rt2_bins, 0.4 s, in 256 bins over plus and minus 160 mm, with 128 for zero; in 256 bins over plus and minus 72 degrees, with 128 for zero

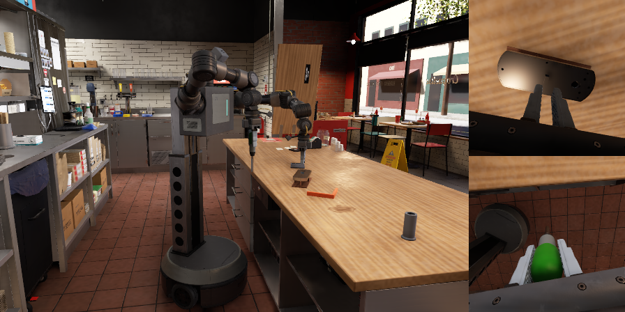R 451 -300 1037, 3 2 -100, 69 -73 0, 35. L 595 108 886, 0 1 -100, -8 100 1, 16. Base. Camera 999 -1683 1272, -41 89 -19, 91 42 0

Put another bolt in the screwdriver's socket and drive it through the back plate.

0 128 128 128 128 128 128 255 128 128 131 128 128 128 217 128 128 128
